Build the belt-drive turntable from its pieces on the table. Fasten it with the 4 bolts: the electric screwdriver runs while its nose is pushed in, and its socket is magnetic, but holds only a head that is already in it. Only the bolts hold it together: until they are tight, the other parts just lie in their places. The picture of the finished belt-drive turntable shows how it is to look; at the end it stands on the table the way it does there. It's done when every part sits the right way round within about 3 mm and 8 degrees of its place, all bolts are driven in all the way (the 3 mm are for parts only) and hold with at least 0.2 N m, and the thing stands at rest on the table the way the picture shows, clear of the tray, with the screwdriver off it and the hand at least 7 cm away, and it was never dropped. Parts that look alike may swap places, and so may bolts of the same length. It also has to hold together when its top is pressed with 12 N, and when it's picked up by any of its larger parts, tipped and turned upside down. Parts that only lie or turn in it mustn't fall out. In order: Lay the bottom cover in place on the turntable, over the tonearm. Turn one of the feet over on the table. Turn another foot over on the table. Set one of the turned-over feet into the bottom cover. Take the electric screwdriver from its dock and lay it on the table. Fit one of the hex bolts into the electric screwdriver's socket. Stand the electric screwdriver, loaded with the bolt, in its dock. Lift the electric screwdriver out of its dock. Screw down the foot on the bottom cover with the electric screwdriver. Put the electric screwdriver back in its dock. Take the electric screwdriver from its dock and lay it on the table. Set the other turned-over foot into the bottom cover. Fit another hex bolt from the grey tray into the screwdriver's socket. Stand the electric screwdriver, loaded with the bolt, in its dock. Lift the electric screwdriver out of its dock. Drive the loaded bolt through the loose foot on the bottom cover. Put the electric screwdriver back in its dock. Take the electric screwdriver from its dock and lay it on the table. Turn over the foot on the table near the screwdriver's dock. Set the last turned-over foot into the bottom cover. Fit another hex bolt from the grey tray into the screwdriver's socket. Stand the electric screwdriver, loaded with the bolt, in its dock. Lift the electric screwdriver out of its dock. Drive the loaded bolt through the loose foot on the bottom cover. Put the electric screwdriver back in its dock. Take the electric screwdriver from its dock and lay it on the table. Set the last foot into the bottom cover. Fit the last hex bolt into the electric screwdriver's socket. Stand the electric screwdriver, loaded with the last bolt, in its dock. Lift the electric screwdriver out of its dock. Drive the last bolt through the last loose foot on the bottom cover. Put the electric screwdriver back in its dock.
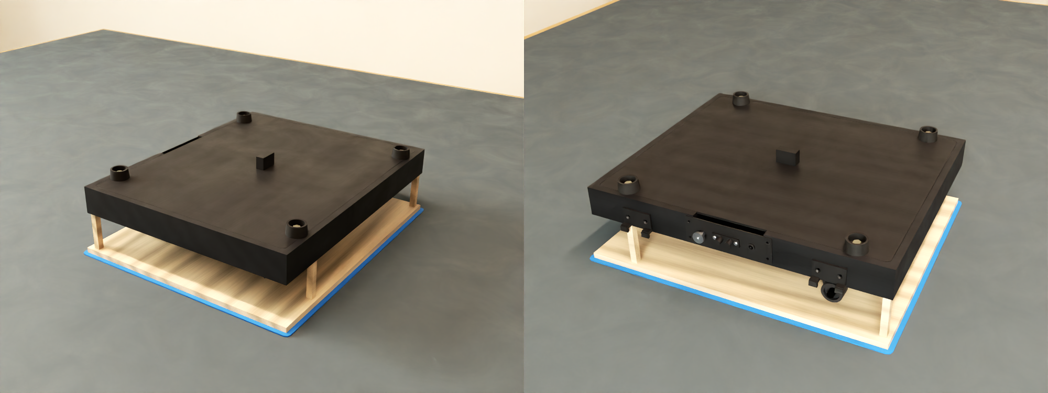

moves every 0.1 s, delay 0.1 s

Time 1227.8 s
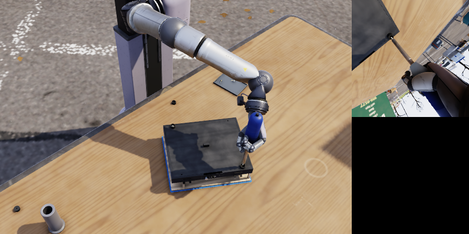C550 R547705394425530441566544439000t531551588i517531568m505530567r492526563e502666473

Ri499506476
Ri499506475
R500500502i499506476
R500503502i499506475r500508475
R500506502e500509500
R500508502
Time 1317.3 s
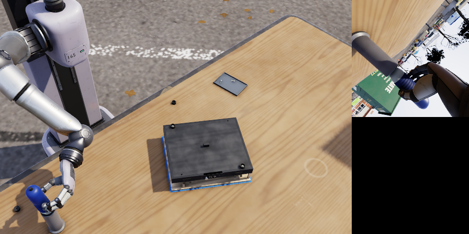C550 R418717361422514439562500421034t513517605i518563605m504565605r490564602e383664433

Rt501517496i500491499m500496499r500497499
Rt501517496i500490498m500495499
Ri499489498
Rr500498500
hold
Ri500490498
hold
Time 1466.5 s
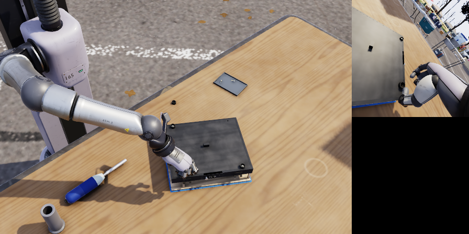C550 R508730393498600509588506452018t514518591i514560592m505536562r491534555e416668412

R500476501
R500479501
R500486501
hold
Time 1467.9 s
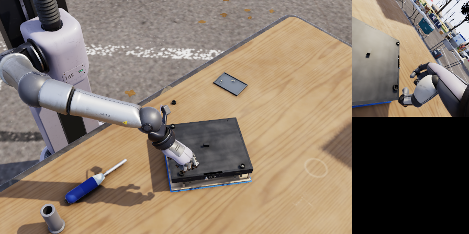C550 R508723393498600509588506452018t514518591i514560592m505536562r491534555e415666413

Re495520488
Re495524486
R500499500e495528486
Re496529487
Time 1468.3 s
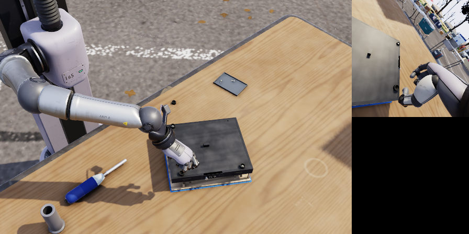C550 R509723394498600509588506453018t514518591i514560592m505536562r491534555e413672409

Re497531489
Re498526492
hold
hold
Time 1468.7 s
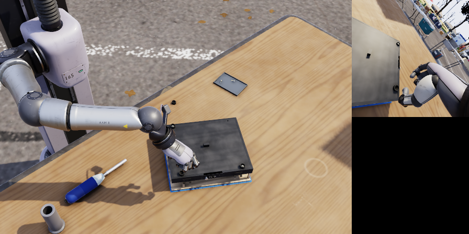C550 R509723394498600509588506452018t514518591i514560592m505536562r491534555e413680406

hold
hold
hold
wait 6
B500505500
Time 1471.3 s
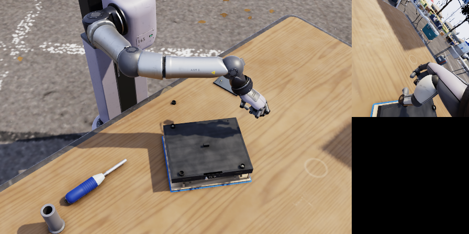C550 R569723445498600509587506452018t514518591i514560592m505536562r491534555e473681458

hold
hold
hold
hold
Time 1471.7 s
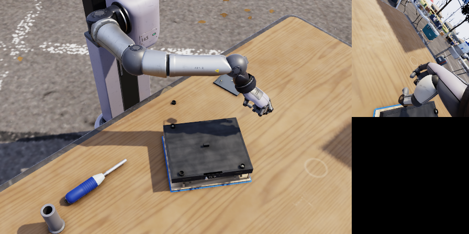C550 R569723445499600509587506452018t514518591i514560592m505536562r491534555e474681459

hold
hold
hold
hold
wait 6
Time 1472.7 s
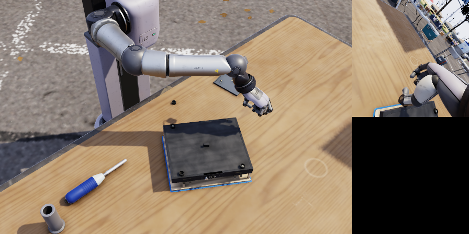C550 R570723446499600509587506452018t514518591i514560592m505536562r491534555e474681459

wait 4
R499499504t501505500i500495500
R497499510501498500500
R494500518502497499500i501495500
R489501530503494499500t500502500i500495500
R486502542504492498500t500502500i500496500
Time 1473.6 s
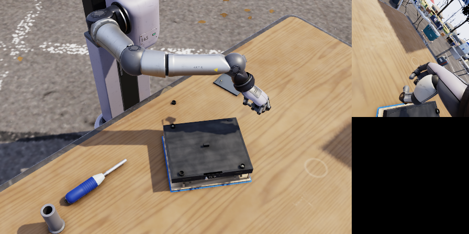C550 R568723450499599511589506454010t514523591i515554592m506536562r491534555e472680458

R483502554505490498500t500502500i500497500e480499491
R480503561506488498500t500503500
R478503566507487498500t500503500
R477503568507487498500t501503498i501496498m500500499e484502493
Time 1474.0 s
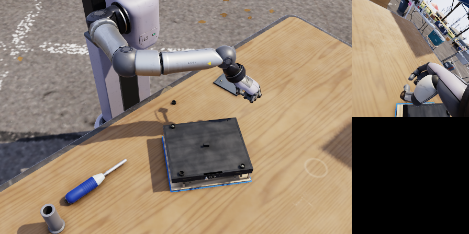C550 R563724466500599516593506465005t514526591i515552592m506536562r491534555e466680455

R477502569508487498500t501508496i502490495m500500498r500500498
R477504569508487498500t502512493i503487492m500500497
R477508568508487498500t499499502i499504502m500500501r500499501e495506497
R478517564507487498500t499495503
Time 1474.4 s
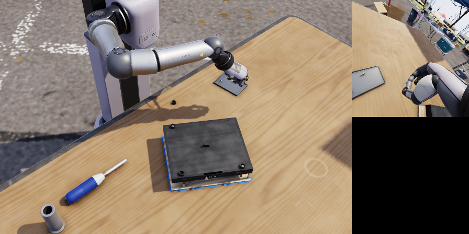C550 R556726487499597523597506478000t515533587i516544588m506536560r491534554e463680454

R481532555506489499500
R485544545505491499500e505523498
R490549533504494499500
R493546524503495499500
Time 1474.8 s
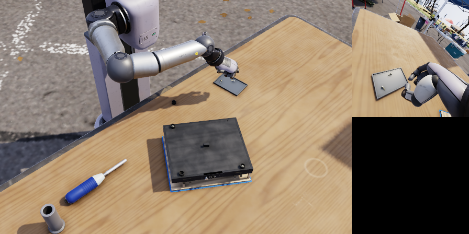C550 R551737502498596529599505488003t514528590i515551592m506536562r491533556e464686453

R496537515
R497526510
hold
R499507503
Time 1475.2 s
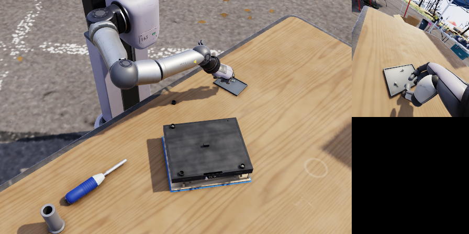C550 R549746506498595530599505491003t514528590i515551592m506536562r491533556e465691453

hold
hold
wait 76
R500502503
R501506505
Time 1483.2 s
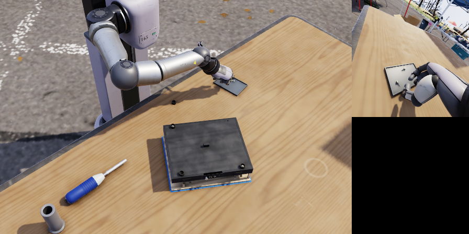C550 R549747506498595530599505491003t514528590i515551592m506536562r491533556e465691453

R502511509
R503515511500500501500
R502517511
R501516508
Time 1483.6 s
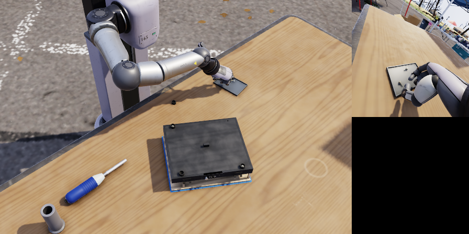C550 R550750508498595530599505491003t514528590i515551592m506536562r491533556e467693454

R501513506
R501510503e502510501
R501507502
R500504501
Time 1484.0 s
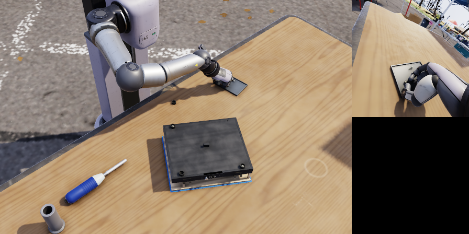C550 R550754510497595530599506491003t514528590i515551592m506536562r491533556e469696455

hold
hold
hold
hold
hold
hold
hold
hold
hold
hold
Ri500501501
hold
hold
R500501501
hold
hold
hold
Ri499501501
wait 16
Ri499502501
hold
hold
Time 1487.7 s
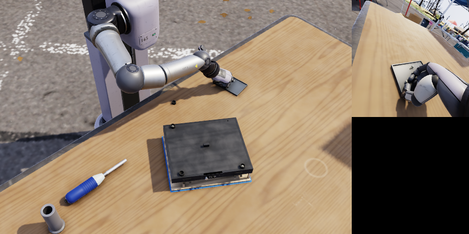C550 R550755510497595530599505491003t514528590i515551592m506536562r491533556e469696455

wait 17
Ri499501501
hold
hold
hold
hold
hold
hold
hold
hold
hold
hold
hold
hold
hold
Rt500504500i500496500
Ri500495500
Rt500504500i501495500
Rt500503500i500495500
Rt500503500i500496500
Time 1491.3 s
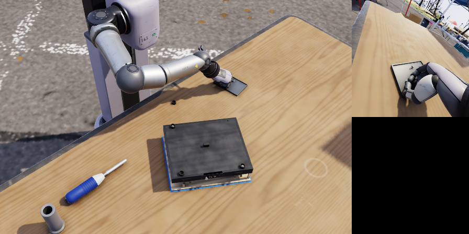C550 R550755510497595530599506491000t514532590i516546591m506536562r491533556e469696455

Rt500503500i500496500
Rt500499500i500500501
Rt500501499i500498499m500500499r500501499
Ri501498498m500500497r500500497
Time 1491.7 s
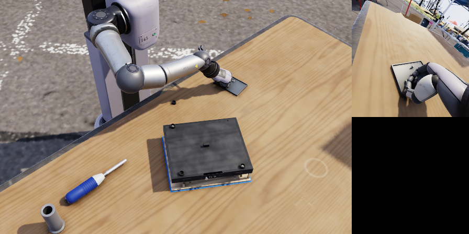C550 R550755510497595530599506491000t514533590i516544592m506536562r491533556e469696455

Rt501503498i501497498
Rt501503499m500500497r500500498
R500499501i500497499m500500497r500500498
R500498501r500500498
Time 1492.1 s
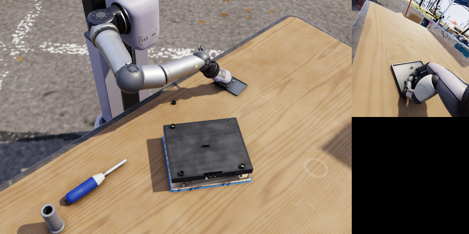C550 R550755510497595530599506491000t515533590i516544591m506536558r491534552e469696455

R500496500m500500498r500500498
R500494500m500501498r500501498
R501491501
R501487501r500501499
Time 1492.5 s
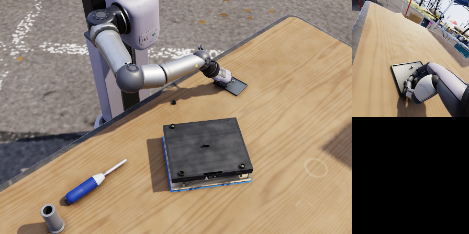C550 R550754510497595530599506491000t515533590i516544592m506537556r491534550e468695454

R501481501
R501476500
R501472500
R500474500
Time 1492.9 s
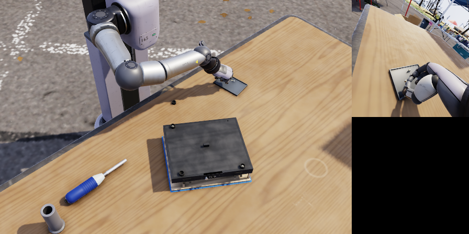C550 R550748510497595530599506491000t515533590i516544592m506537555r491535550e468691454

R500481501
hold
hold
Rt500502499
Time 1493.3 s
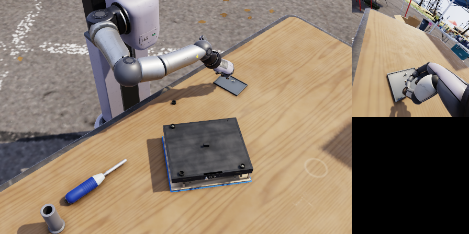C550 R550743510497595530599506491000t515533590i516544592m506537555r491535550e468689454

hold
hold
hold
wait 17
Ri501497498
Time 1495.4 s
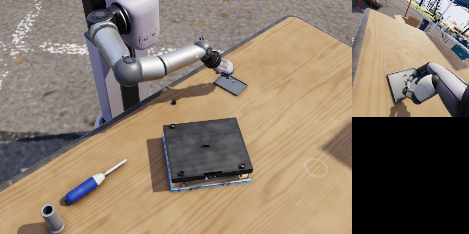C550 R550743510497595530599506491000t515533590i516544592m506537555r491535550e468689454

hold
hold
hold
hold
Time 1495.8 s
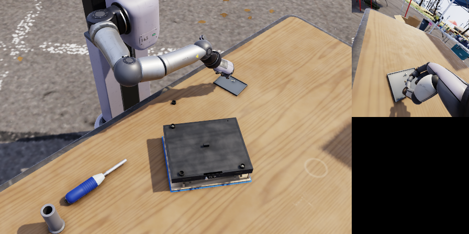C550 R550743510497595530599506491000t515533590i516544592m506537555r491535550e468689454

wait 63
R500496501
R500490501
R500481501e498493499
R500471501
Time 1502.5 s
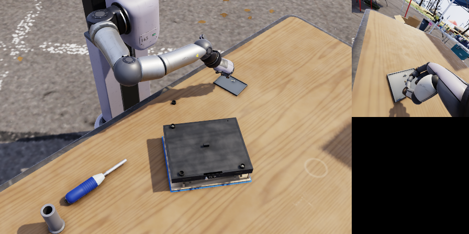C550 R550741510497595530599506491000t515533590i516543592m506537555r491535550e468687454

R499465501
R499462501
R499464500
R499469500e496488501
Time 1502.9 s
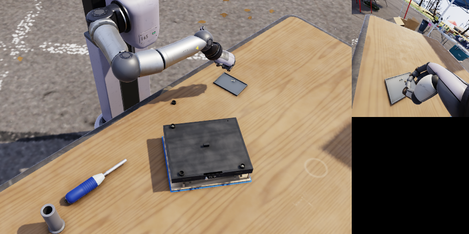C550 R550730510497595530599506491000t515533590i516543592m506537555r491535550e466682454

R499478500
hold
R500494501
hold
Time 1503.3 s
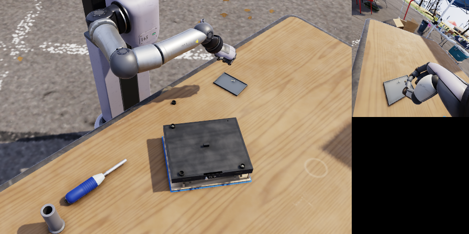C550 R550725509497595530599506491000t515533590i516543592m506537555r491535550e466680455

hold
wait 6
B503494500
B510481500
B517466500
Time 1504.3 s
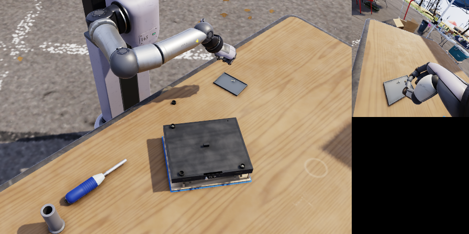C550 R550725509497595530599506491000t515533590i516543592m506537555r491535550e465680452

B522457500
B523455499
B520461499
B514473500
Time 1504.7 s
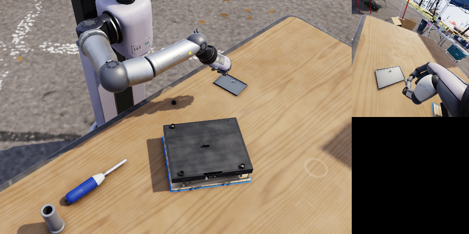C550 R542725490497595530599506491000t515533590i516543592m506537555r491535550e457680434

hold
hold
hold
hold
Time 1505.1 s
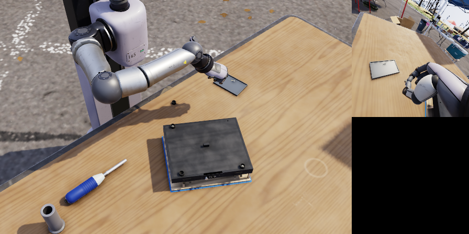C550 R541725486497595530599506491000t515533590i516543592m506537555r491535550e456680431

hold
hold
hold
hold
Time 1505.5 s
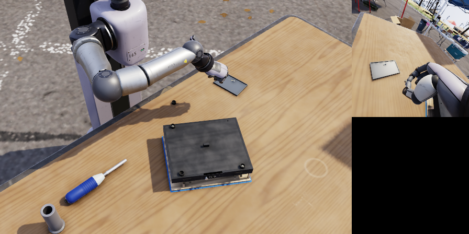C550 R540725485497595530599506491000t515533590i516543592m506537555r491535550e456680431

hold
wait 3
Rt501502500
hold
Rt501502499
